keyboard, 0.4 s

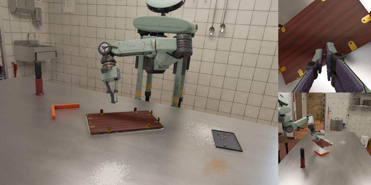R -95 315 911, 22 86 -46, -93 33 16, 6. Base. Camera 403, 2 29 96, 100 -8 0

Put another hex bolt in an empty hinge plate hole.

> d76 f2 w10 i13 e10 j2 x6
